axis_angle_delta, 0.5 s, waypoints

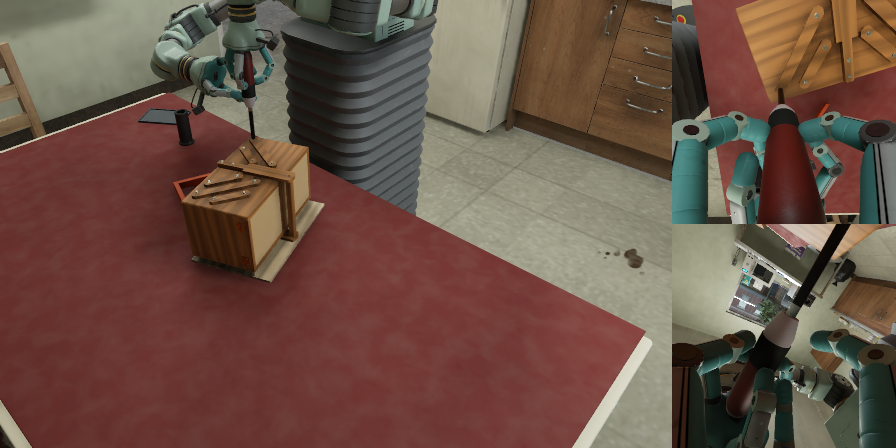R 443 22 304, -23 97 -10, -97 -24 0, 59, tips 0 -39 146, 32 18 146, -33 19 146. L 452 38 316, 6 1 -100, 82 56 5, 26, tips 0 22 132, 19 -11 132, -17 -10 132. Base. Camera 1199 1000 835, -58 -54 -61, -67 74 -1

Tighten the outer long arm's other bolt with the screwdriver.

right position: -0.3 1.2 -0.5; rotation: -0.71 -0.63 -0.33 0.6; gripper: 5.6; thumb: 0.0 0.5 0.2; index: -0.1 -0.1 0.1; middle: 0.3 -0.2 0.1
left position: 0.1 0.0 -0.4; rotation: -0.46 0.88 -0.12 0.4; gripper: 1.1; thumb: 0.1 -1.4 -0.9; index: -2.2 1.4 -2.1; middle: 1.5 0.5 -0.9
base: 0.0 0.0 0.0
